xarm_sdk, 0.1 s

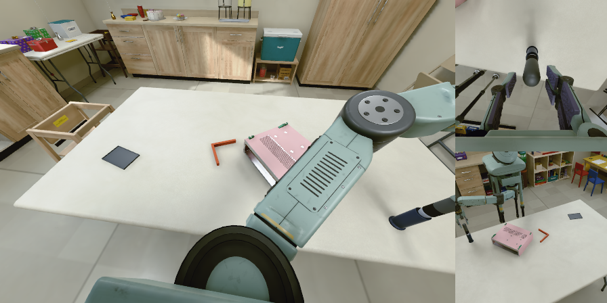R 474 -566 226, -5 0 -100, 21 -98 -1, 53. Base. Camera 233 11 578, 65 9 -75, 13 -99 0
arm.set_servo_cartesian([474.3, -566.0, 226.5, -179.4, 2.6, 11.9])
arm.set_gripper_position(379)
base.move(0.0, 0.0, 0.0)

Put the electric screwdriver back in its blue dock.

arm.set_servo_cartesian([475.3, -565.8, 246.5, -179.3, 2.5, 11.9])
base.move(-0.1, -0.1, 0.0)
